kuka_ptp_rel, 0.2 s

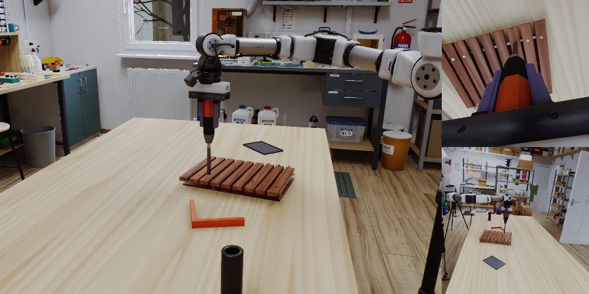R joints 53 96 -89 82 -84 92 -47, 814 -121 207, 0 1 -100, 97 -24 0, 31. Torso joints 658. Base. Camera 604 1042 494, 14 -95 -29, -99 -15 1

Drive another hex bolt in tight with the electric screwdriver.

PTP_REL {A1 0.22, A2 -0.02, A3 -0.01, A4 0.47, A5 0.00, A6 -0.06, A7 0.25}
GRIP(0.0)
